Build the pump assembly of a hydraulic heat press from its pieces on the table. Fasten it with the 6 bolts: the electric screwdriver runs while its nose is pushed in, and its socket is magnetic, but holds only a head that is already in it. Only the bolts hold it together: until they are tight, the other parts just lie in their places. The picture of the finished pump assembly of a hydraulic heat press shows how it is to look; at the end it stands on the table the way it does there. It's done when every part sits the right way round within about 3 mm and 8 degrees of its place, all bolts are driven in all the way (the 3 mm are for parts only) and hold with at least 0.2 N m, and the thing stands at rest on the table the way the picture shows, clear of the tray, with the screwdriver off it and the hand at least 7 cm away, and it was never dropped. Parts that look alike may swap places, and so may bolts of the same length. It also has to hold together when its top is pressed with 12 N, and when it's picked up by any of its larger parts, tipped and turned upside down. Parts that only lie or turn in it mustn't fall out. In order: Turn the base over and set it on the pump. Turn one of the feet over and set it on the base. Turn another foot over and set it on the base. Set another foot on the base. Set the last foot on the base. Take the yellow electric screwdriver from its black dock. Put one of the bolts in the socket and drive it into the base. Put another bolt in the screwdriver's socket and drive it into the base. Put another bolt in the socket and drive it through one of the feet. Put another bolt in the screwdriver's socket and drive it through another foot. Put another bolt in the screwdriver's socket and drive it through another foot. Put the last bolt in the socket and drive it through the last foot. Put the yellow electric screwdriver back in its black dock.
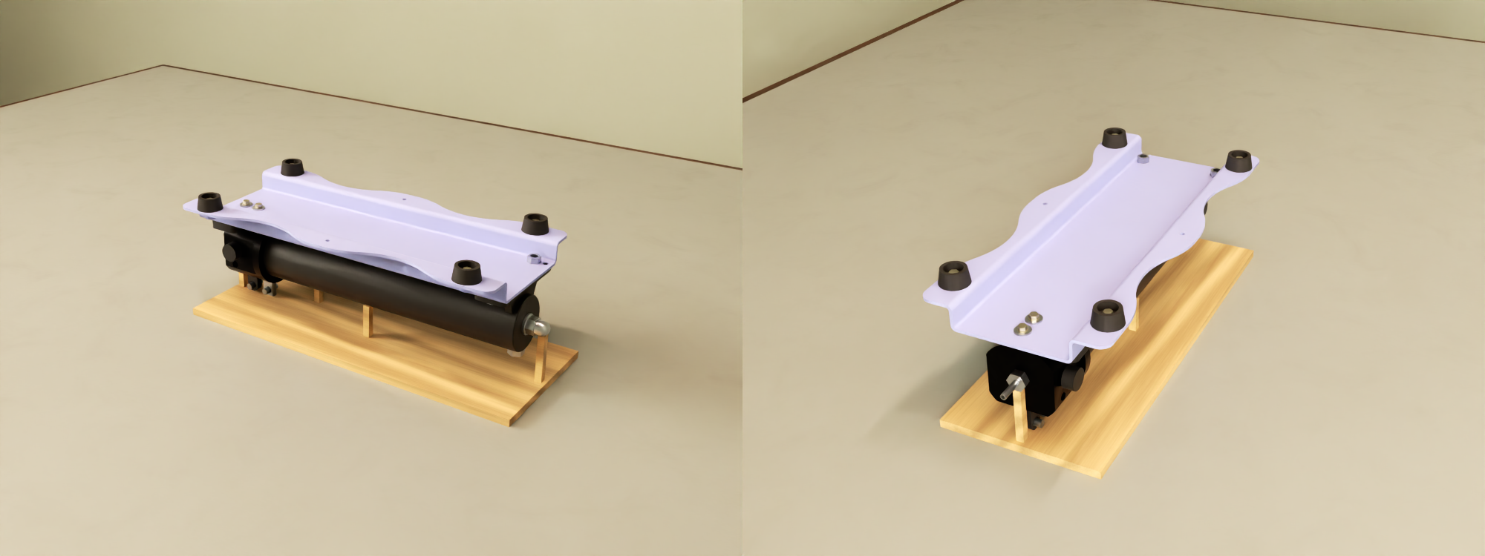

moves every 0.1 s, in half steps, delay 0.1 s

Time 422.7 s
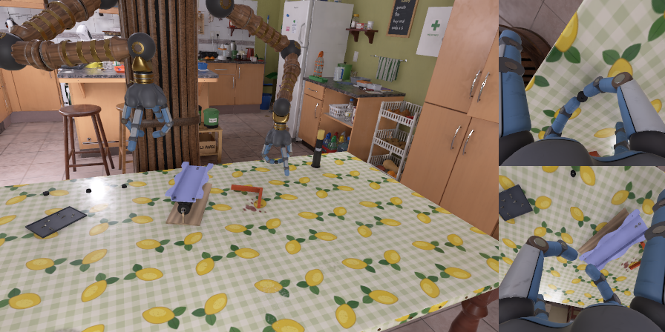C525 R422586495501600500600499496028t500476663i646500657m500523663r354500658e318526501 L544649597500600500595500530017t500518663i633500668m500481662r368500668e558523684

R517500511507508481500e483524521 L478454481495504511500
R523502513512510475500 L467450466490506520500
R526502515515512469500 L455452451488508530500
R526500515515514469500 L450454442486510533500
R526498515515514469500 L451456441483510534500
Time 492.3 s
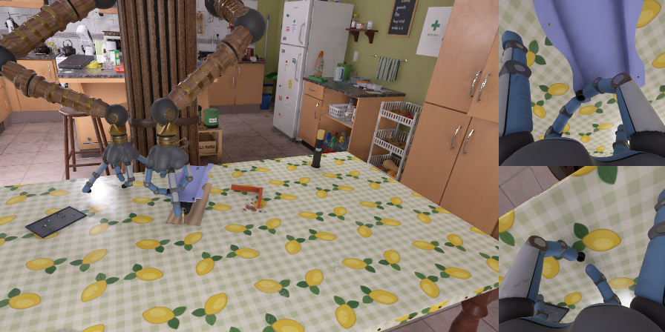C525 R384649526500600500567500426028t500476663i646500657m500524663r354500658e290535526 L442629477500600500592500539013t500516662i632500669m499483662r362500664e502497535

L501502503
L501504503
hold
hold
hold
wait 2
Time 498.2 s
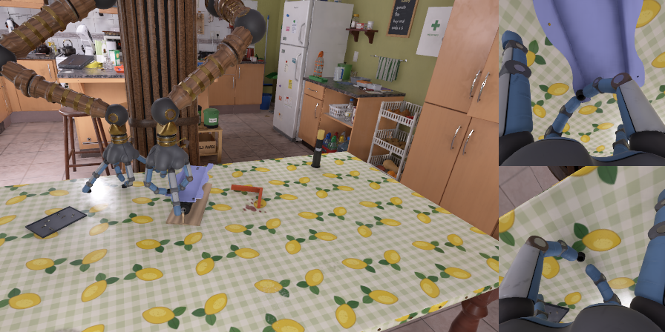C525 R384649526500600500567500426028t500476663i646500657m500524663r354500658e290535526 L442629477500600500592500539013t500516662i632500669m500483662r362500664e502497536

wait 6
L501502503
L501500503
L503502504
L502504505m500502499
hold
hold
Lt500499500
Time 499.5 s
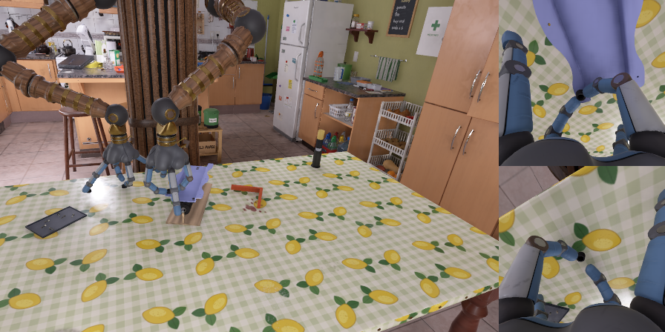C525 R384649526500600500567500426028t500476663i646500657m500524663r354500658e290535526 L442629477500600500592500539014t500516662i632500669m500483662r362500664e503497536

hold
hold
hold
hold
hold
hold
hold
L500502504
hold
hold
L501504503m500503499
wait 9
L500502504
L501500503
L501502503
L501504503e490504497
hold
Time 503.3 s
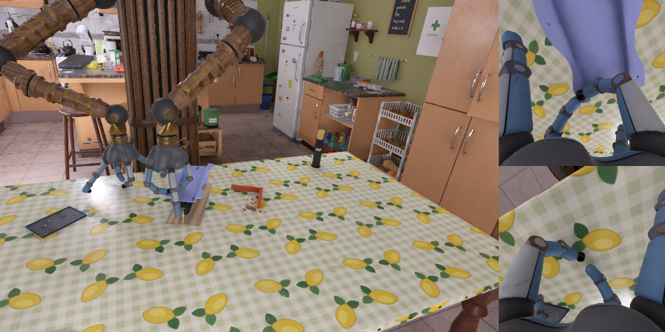C525 R384649526500600500567500426028t500476663i646500657m500524663r354500658e290535526 L442629477500600500592500539014t500516662i632500669m500483662r362500664e502496535

L499504502
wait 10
L501500503
hold
L501502503
L501504503
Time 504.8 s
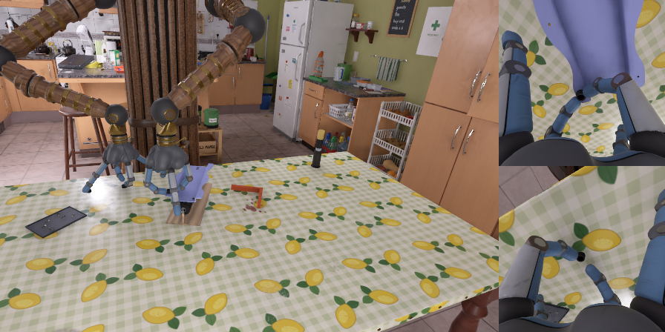C525 R384649526500600500567500426028t500476663i646500657m500524663r354500658e290535526 L442629477500600500592500539014t500516662i632500669m500483662r362500664e502497535

hold
hold
hold
hold
hold
hold
hold
hold
hold
hold
L501502503
L501500503
L501502503
L501504503
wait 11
L501502503
L501500503
hold
L500502504m500503499
hold
hold
hold
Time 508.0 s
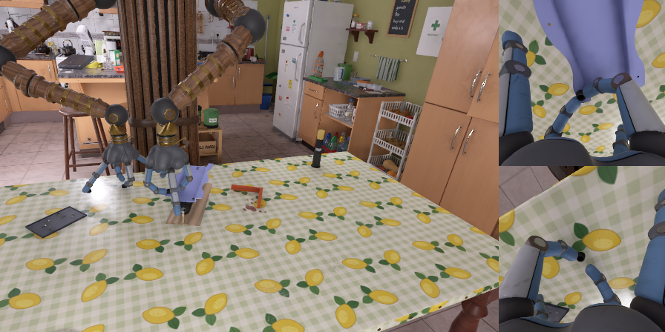C525 R384649526500600500567500426028t500476663i646500657m500524663r354500658e290535526 L442629477500600500592500539014t500516662i632500669m500483662r362500664e502497536

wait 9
L501500503
L501502503
hold
hold
hold
hold
hold
hold
hold
Lm501502499
hold
hold
hold
hold
hold
L500500504
hold
L501502503
hold
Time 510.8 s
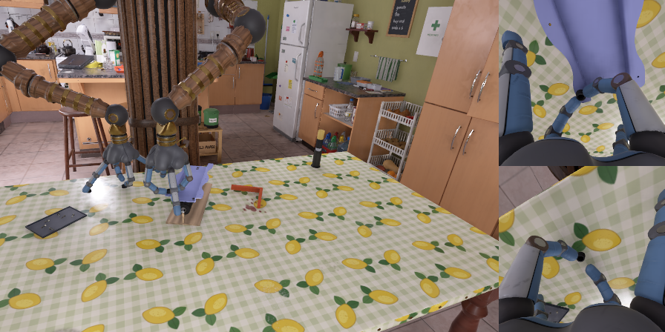C525 R384649526500600500567500426028t500476663i646500657m500524663r354500658e290535526 L442629477500600500592500539014t500516662i632500669m500483662r362500664e502497536

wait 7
Lm500503499
hold
L501500503
L501498503
L501500503
L501502503
L501504503
hold
hold
hold
hold
hold
hold
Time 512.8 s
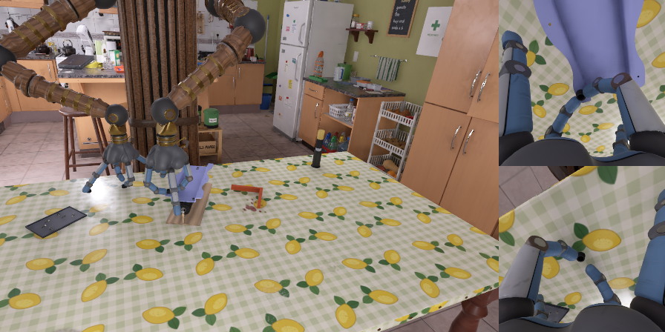C525 R384649526500600500567500426028t500476663i646500657m500524663r354500658e290535526 L442629477500600500592500539014t500516662i632500669m500483662r362500664e502497536

hold
Lm499502499
hold
hold
L501502503
L502500501
hold
hold
L501502503
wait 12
L501500503
hold
L501502503
hold
hold
hold
hold
hold
hold
hold
hold
hold
hold
hold
L501500503
hold
L501502503
hold
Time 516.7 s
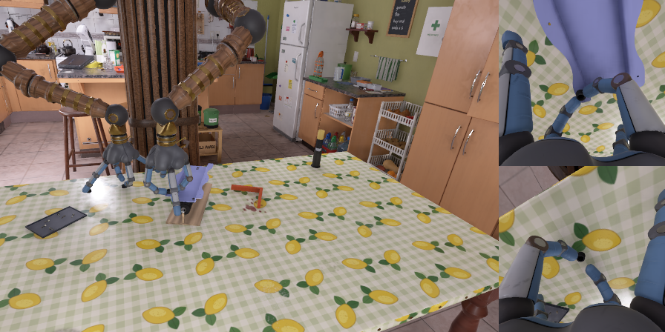C525 R384649526500600500567500426028t500476663i646500657m500524663r354500658e290535526 L442629477500600500592500539014t500516662i632500669m500483662r362500664e502497536

hold
hold
hold
hold
hold
hold
hold
hold
hold
hold
hold
L499500502
hold
hold
L500504504
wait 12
L501500503
Lm500502499
hold
L503502504
hold
hold
hold
hold
hold
hold
hold
hold
hold
hold
hold
L502500505
Lm501503499
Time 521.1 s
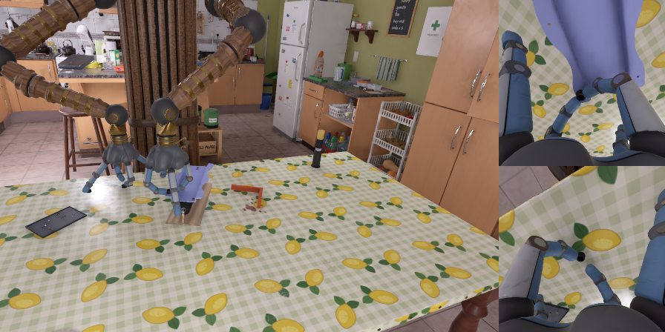C525 R384649526500600500567500426028t500476663i646500657m500524663r354500658e290535526 L442629477500600500592500539014t500516662i632500669m500483662r362500664e502497536

L501502503e490502497
L502504501
hold
L501504503
hold
hold
Lm500502499
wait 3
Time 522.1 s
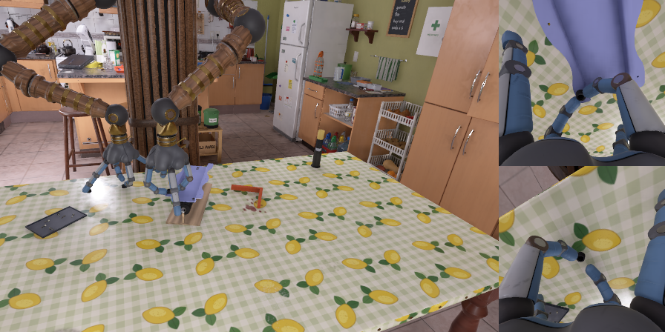C525 R384649526500600500567500426028t500476663i646500657m500524663r354500658e290535526 L442629477500600500592500539014t500516662i632500669m500483662r362500664e502497535

hold
hold
hold
L500500504
hold
L500502504
L500504504
hold
hold
hold
hold
L500504504
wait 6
L500502504
hold
Lm499503499
L498504504
hold
hold
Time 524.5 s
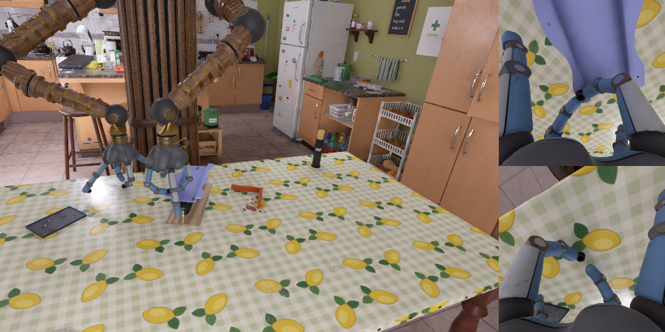C525 R384649526500600500567500426028t500476663i646500657m500524663r354500658e290535526 L442629477500600500592500539014t500516662i632500669m500483662r362500664e502497535

hold
hold
Lm500502500
hold
hold
hold
hold
hold
hold
L500502504
L500500504
hold
L497504505m500502499
hold
hold
L500504504
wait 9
L500500504
hold
L501502503m501502499
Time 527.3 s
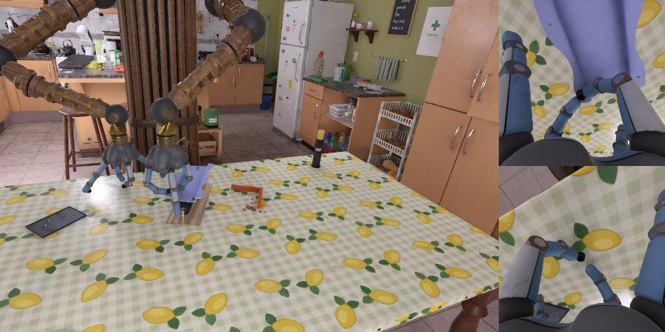C525 R384649526500600500567500426028t500476663i646500657m500524663r354500658e290535526 L441629477500600500592500539014t500516662i632500669m500483662r362500664e502497535

L501504503
hold
hold
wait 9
L501500503
hold
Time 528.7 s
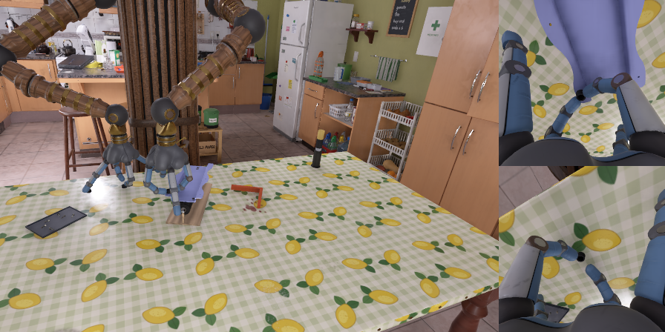C525 R384649526500600500567500426028t500476663i646500657m500524663r354500658e290535526 L441629477500600500592500539014t500516662i632500669m500483662r362500664e502497536

L503504504
hold
hold
L501504503
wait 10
L501502503
L501504503
L502506501
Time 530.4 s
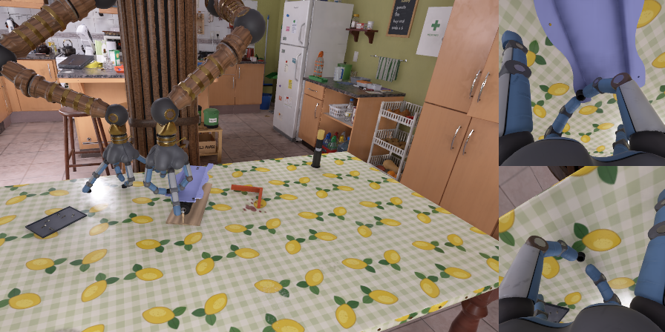C525 R384649526500600500567500426028t500476663i646500657m500524663r354500658e290535526 L442629477500600500592500539014t500516662i632500669m500483662r362500664e502497536

hold
hold
hold
Lm499502500
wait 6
L501504503
L503502504
hold
L504504502
L504506502
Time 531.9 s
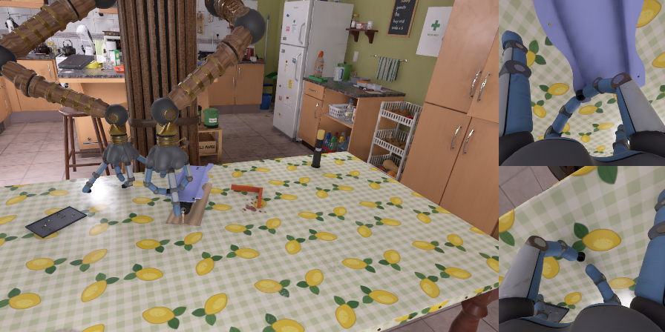C525 R384649526500600500567500426028t500476663i646500657m500524663r354500658e290535526 L442629477500600500592500539014t500516662i632500669m501483662r362500664e502497536

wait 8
Lm498503499
hold
hold
L504502502
hold
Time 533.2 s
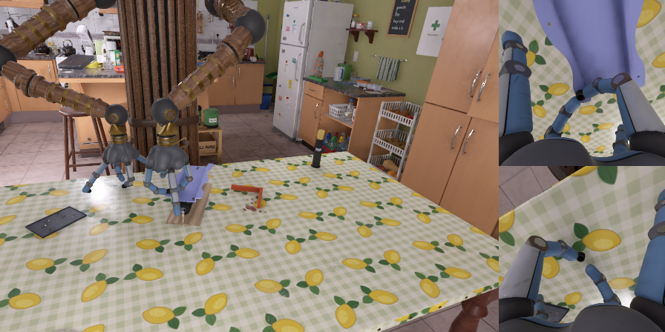C525 R384649526500600500567500426028t500476663i646500657m500524663r354500658e290535526 L442629477500600500592500539013t500516662i632500669m500483662r362500664e502497536

L504504502
L504506502
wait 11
L504504502
L503502504
hold
hold
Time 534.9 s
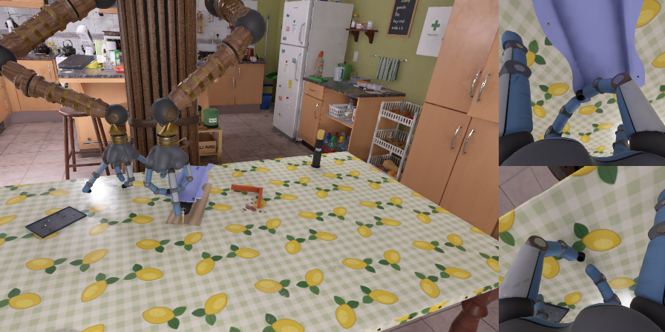C525 R384649526500600500567500426028t500476663i646500657m500524663r354500658e290535526 L442629477500600500592500539014t500516662i632500669m500483662r362500664e502497536

L503504504
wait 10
L503502504
L503500504
hold
L501504503
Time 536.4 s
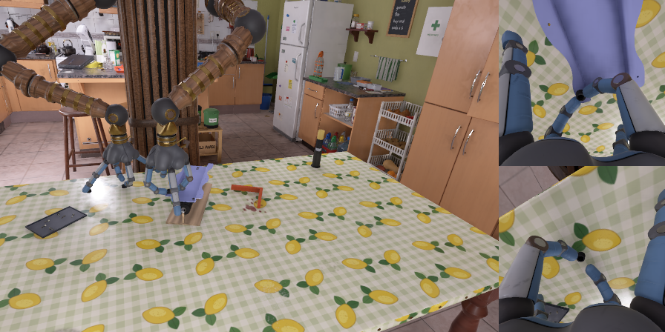C525 R384649526500600500567500426028t500476663i646500657m500524663r354500658e290535526 L442629477500600500592500539014t500516662i632500669m500483662r362500664e503497536

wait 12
L501500503
hold
L501502503e493502497
L501504503
hold
